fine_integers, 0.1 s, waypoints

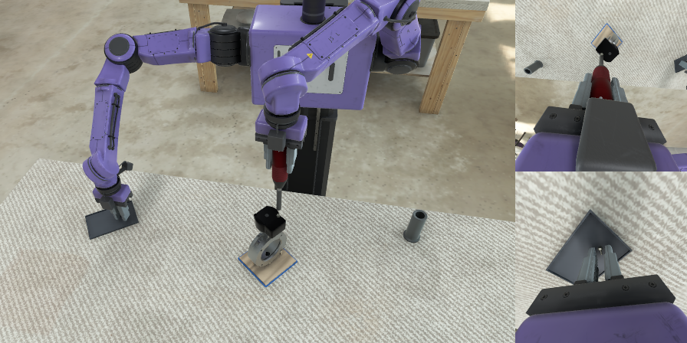R 408 -544 20, 0 0 -100, 10 100 0, 16. L 508 -50 387, -1 -1 -100, -17 -99 1, 35. Camera 1136 -5 1008, -69 -10 -72, -12 99 -3
40789,-54359,2009,-1546,-31356,-59,1632,50762,-4967,38712,31211,-2655,-110,3520

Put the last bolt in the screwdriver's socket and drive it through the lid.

40761,-54369,2367,-1579,-31395,-44,1632,50798,-4974,38792,31202,-2638,-63,0
